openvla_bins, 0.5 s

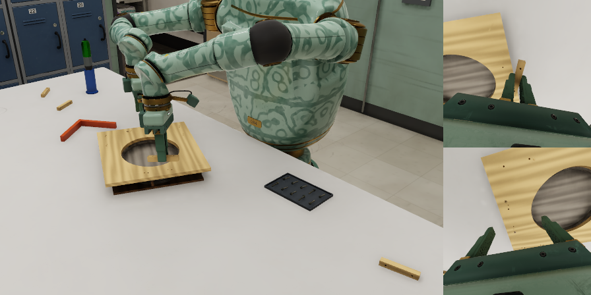R -238 -100 1363, 0 89 45, 30 43 -85, 98. L -146 19 1134, 5 94 34, -10 35 -93, 12. Base. Camera 1402, 0 -89 -46

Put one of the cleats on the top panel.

128 128 128 128 128 128 228 117 127 143 145 67 111 1 128 128 128
